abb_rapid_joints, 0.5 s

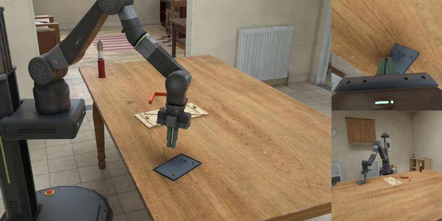R joints 23 56 73 -9 55 -87, 551 -309 816, -9 -10 -99, 94 -34 -5, 6. Torso joints 432. Base. Camera 490 -1420 1420, 3 92 -39, 100 -3 0
MoveAbsJ [22.7,55.8,73.2,-9.4,54.8,-87.5], vmax, fine, tool0;
g_MoveTo 6.2;
Set_torso [431.9];
Set_base [0.0,0.0,0.0];

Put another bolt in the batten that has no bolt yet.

MoveAbsJ [4.6,54.1,81.5,-29.1,59.2,-70.1], vmax, fine, tool0;
g_MoveTo 0.2;
Set_base [0.1,-0.1,0.0];
